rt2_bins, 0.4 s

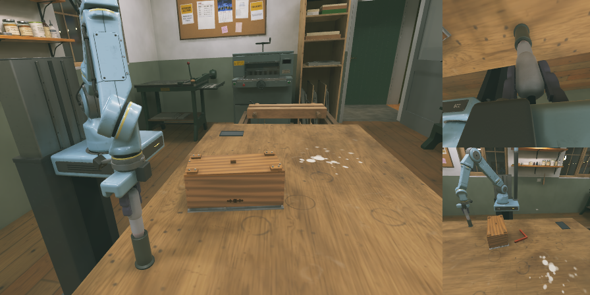R 358 -337 171, 0 0 -100, 0 -100 0, 34. Base. Camera 664 -782 479, -20 91 -35, 98 20 -5

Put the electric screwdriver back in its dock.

0 128 128 127 129 128 128 94 128 128 128
